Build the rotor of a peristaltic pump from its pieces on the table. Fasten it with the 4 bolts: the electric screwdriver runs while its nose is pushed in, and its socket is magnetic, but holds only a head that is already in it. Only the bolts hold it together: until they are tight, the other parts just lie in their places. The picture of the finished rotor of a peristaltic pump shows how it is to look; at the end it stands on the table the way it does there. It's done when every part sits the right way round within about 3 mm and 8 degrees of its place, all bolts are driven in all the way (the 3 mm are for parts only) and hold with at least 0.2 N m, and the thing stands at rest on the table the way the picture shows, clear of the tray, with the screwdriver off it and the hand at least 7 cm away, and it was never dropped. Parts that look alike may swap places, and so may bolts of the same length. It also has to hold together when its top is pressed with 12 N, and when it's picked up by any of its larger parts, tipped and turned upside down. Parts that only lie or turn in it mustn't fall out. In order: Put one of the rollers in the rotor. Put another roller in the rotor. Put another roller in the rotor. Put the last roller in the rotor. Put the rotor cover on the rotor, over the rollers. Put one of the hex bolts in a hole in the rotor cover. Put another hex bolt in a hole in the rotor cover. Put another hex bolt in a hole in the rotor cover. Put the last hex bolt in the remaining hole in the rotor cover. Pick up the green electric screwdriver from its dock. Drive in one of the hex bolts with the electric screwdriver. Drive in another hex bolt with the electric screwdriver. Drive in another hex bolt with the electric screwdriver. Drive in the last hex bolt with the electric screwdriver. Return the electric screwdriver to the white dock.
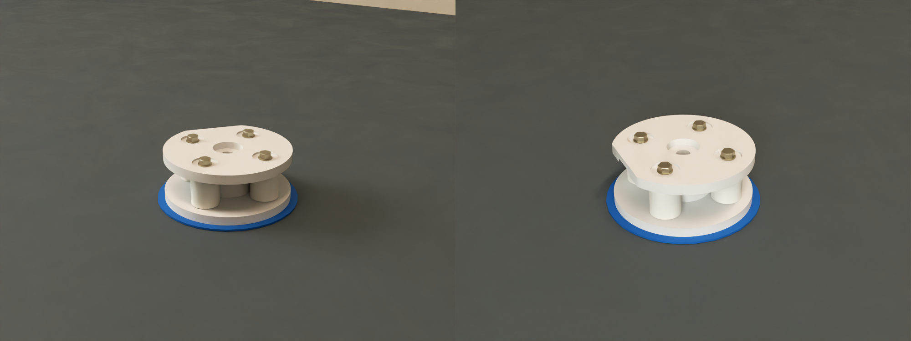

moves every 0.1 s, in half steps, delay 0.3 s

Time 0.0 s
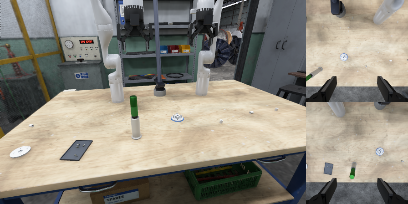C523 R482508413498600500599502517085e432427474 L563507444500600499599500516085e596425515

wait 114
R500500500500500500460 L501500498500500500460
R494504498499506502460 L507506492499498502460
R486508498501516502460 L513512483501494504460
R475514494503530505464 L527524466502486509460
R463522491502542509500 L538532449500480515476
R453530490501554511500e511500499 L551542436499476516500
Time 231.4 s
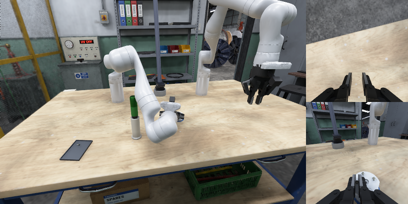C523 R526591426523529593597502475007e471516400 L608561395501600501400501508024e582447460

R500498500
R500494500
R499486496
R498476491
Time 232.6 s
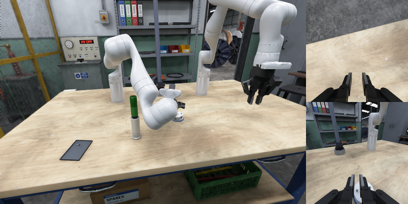C523 R525572421524529593597502475011e468505401 L608561395501600501400501508024e582447460

R500400500
R498400499500500500500e475452513
R487412496498502506500
R472428487495504511500e461456511
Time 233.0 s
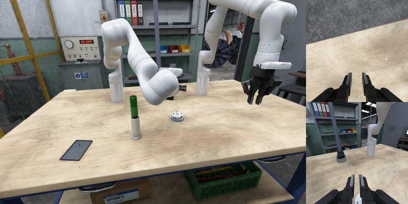C523 R525550421524530593597502475011e465492404 L608561395501600501400501508024e582447460

R452452479490506520500e452458508
R430476468485510529500e447456511
R419492465483514535500
R412500461480516538500
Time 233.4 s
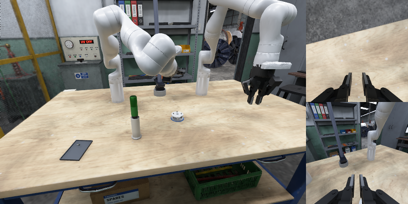C523 R521533419523534591596507472011e459481408 L608561395501600501400501508024e582447459

R408502458478516537500
R408502458476518537500
R408502458476520537500
R408502458477522535500
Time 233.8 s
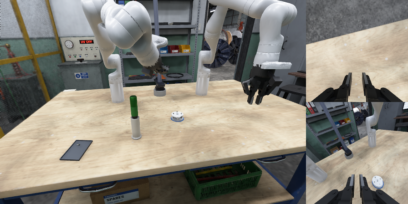C523 R503531411522552582587527460011e449470412 L608561395501600501400501508024e582447460

R409504456475524534500
R409502456476526532500
R410500458474528530500
R410502458474528530500
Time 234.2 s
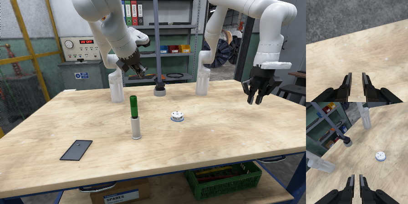C523 R483531402518570569570540441011e442459419 L608561395501600501400501508024e582447460

R410498458475528528500
R408502458474530525500
R408504458472532523500
R416506460473530521500
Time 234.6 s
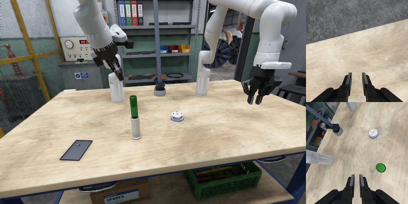C523 R463531393513585552547540421011e436450428 L608561395501600501400501508024e582447460

R423522464476528518500
R432542469479524515500
R444566472482522511500
R454580478484518510500e501498502
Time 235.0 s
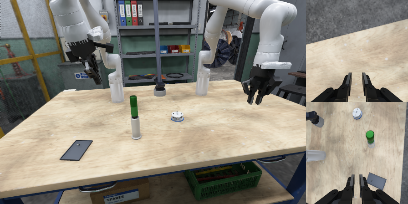C523 R444532385508594532520530407011e432443437 L608561395501600501400501508024e582447460

R460590482485516508500
R463594483486514506500
R462594480486514506500
R462594480486514506500
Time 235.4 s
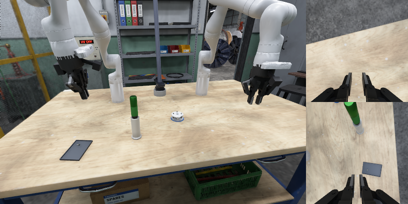C523 R432547380504598519503519402011e430442440 L608561395501600501400501508024e582447460

R465592483486514504500
R469592484487514502500
R475580486489512503500
R482566490491508503500
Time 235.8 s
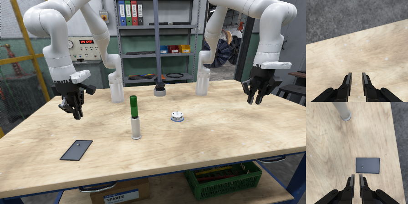C523 R423567376502600510492510401011e429444436 L608561395501600501400501508024e582447460

R491544495493504502500
R496528499
R499512498
hold
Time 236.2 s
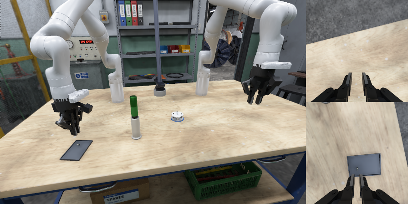C523 R418583373500600503484503401011e427449430 L608561395501600501400501508024e582447460

hold
hold
hold
hold
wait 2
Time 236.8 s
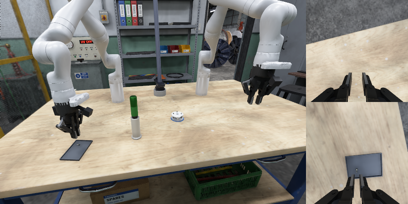C523 R418585373500600502484502401011e426450428 L608561395501600501400501508024e582447460

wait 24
R502504501500502500500
R502510501
R504520501500502500500
R506528500500504500500
R507532498500506500500
R507534498e510518480
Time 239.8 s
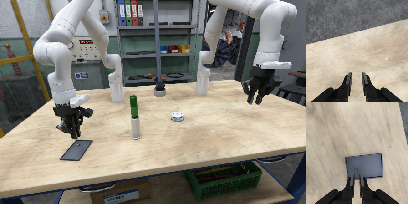C523 R418587373500600502483502401011e427451428 L608561395501600501400501508024e582447460

R504530499500504500500
R504524499
R500514500
R501508498
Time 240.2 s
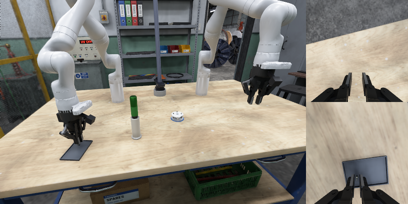C523 R420594373500600502480502402011e428454424 L608561395501600501400501508024e582447460

R501504498
hold
hold
R500500500500500500489
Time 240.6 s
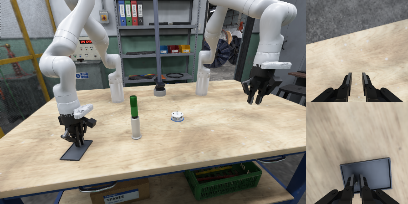C523 R420597373500600502479502402011e428456422 L608561395501600501400501508024e582447460

hold
hold
hold
hold
hold
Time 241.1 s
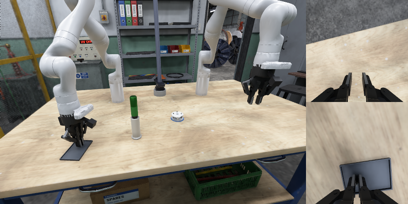C523 R420597373500600502479502402006e428456422 L608561395501600501400501508024e582447460

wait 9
R500498500
R500494500
R500484500
R500470500
R504454501500498500500
R517442507504494499500
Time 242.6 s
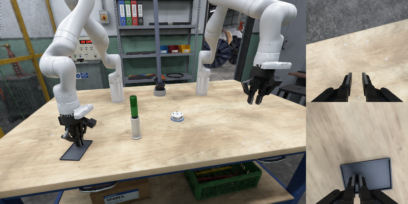C523 R420596373500600502479502402006e428456422 L608561395501600501400501508024e582447460

R531436514507488498500
R548432521512480495500
R560430529516476494500
R570430532517474493500
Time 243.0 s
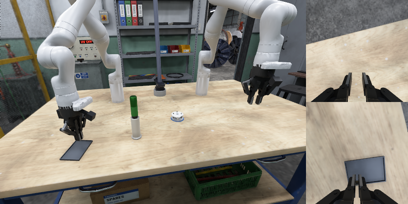C523 R421587374500600503481503402006e429451427 L608561395501600501400501508024e582447460

R573430535517472491500
R573430535519470491500e519490512
R576430533520470489500
R578430534518470489500
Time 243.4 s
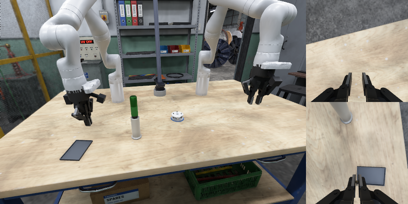C523 R433572379503599512498512401006e432446433 L608561395501600501400501508024e582447460

R575430535519472487500
R576430533519472487500
R574430533517472484500
R576434533517472484500
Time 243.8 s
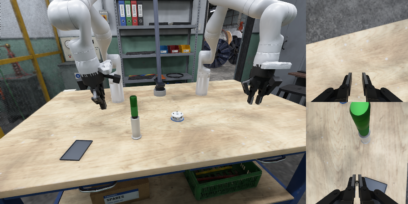C523 R449557386506597525520523405006e435444436 L608561395501600501400501508024e582447460

R576440533517472484500
R576462533518472482500
R578486534517474480500
R579520534517474480500
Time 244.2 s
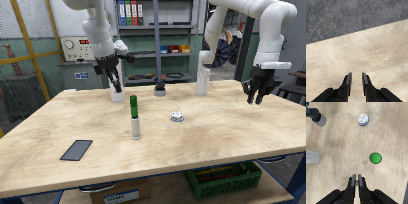C523 R465541393509592537542530414006e438444436 L608561395501600501400501508024e582447460

R581546535517474478500
R581562537517474478500e531546453
R581564537515474477500
R581564535512476474500
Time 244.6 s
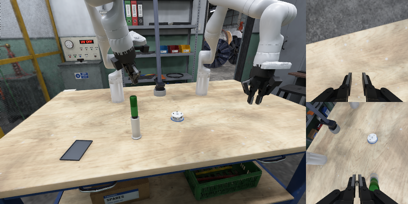C523 R482538399512586550562532429006e441448431 L608561395501600501400501508024e582447460

R579564536512478474500
R579562536512478474500
R579564536513478472500
R578566534513480472500
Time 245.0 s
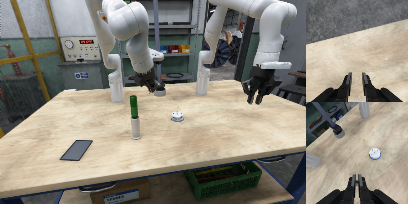C523 R499551407515577562580527446006e448459420 L608561395501600501400501508024e582447460

R578566534513480472500
R572564532512482474500
R564562530509486476500
R547556525506490481500
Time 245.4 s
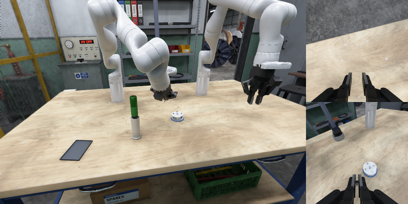C523 R516566415518567572592514463006e455474410 L608561395501600501400501508024e582447460

R530548519503494489500e522542490
R514534508502498494500
R505522504
R501510502
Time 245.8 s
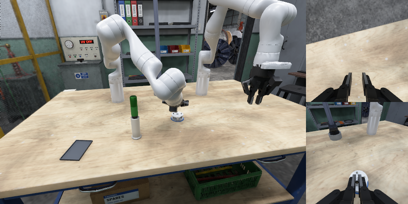C523 R530579421520558579597501475006e463491404 L608561395501600501400501508024e582447460

hold
hold
hold
hold
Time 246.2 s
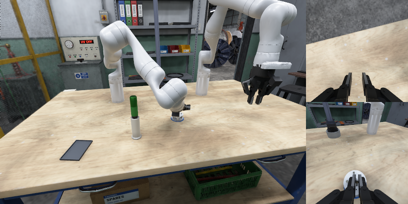C523 R532584423521557579597498476006e464495403 L608561395501600501400501508024e582447460

hold
Re512492508
Re523488513
Re528486517
Re528488517
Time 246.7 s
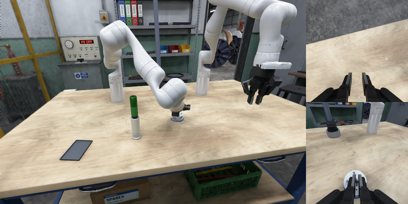C523 R532584423521557579597498476006e464495403 L608561395501600501400501508024e582447460

Re528488517
Re528490517
Re528492517
hold
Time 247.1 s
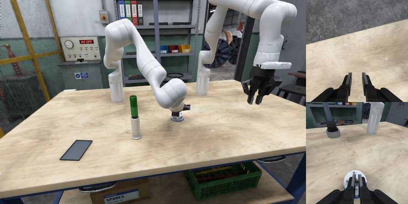C523 R532584423521557579597498476006e470492406 L608561395501600501400501508024e582447460

hold
hold
hold
hold
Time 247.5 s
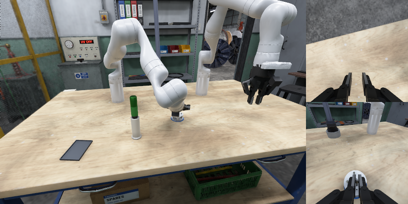C523 R532584423521557579597498476006e475490409 L608561395501600501400501508024e582447460

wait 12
R501502498498500501500
R499506496496500501500
R497510495491500502500
R497512495491500502500
R499512496494500500500
R498514499500500500500
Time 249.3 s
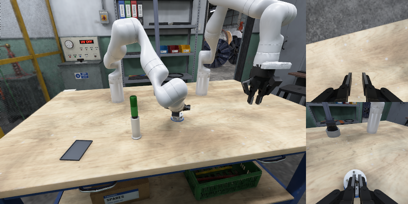C523 R532585422520559578597498476006e475490409 L608561395501600501400501508024e582447460

R498512499507500498500
R498510499509500497500
R498508499509500498500
R501504498509500498500
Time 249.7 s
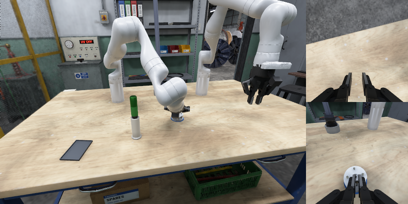C523 R532587422520562576597498476006e475489410 L608561395501600501400501508024e582447460

R500502500509500497500
R500502500509500497500
R500502500509500497500
R500504500511500497500
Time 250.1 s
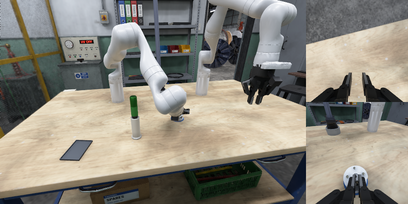C523 R531589421521556580597498476006e475495407 L608561395501600501400501508024e582447460

R500504500513500498500
R500504500516500496500
R501506498516500496500
R499506496516500496500
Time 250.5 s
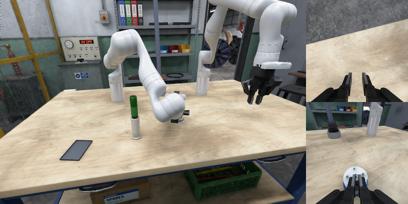C523 R531589421522549584597497476006e474502404 L608561395501600501400501508024e582447460

R499504496516500496500
R499504498516500494500
R499504498514500496500
R500504500509500498500
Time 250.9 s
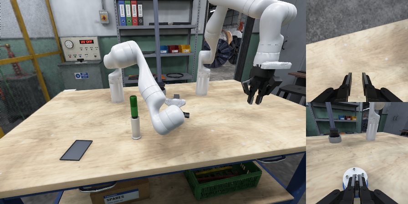C523 R531590421523539589597498476006e473513401 L608561395501600501400501508024e582447460

R500500500
hold
hold
hold
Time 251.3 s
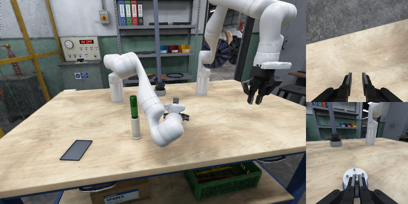C523 R531591420524530592597497475006e472522400 L608561395501600501400501508024e582447460

hold
hold
hold
hold
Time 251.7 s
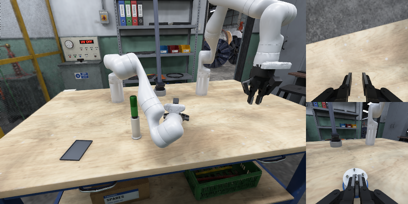C523 R531591420524529592597497475006e472523400 L608561395501600501400501508024e582447460

hold
hold
hold
hold
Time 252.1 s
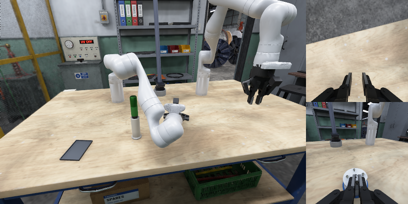C523 R531591420524529592597497476006e472523400 L608561395501600501400501508024e582447460

hold
hold
hold
hold
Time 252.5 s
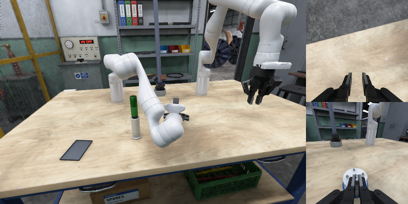C523 R531591420524529592597497476006e473523400 L608561395501600501400501508024e582447460

hold
hold
hold
hold
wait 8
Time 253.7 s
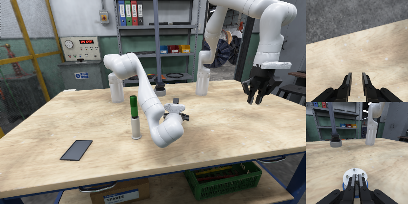C523 R531591420524529592597497476006e473523400 L608561395501600501400501508024e582447460

hold
hold
hold
hold
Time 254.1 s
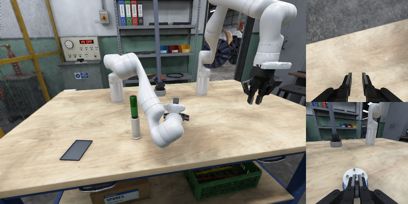C523 R531591420524529592597497476006e473523400 L608561395501600501400501508024e582447460

hold
hold
hold
hold
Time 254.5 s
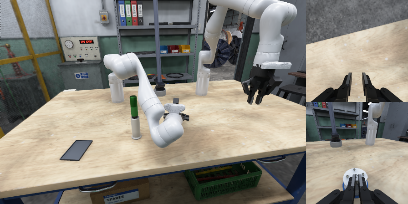C523 R531591420524529592597497476006e473523400 L608561395501600501400501508024e582447460

hold
hold
hold
R500500500500500500515
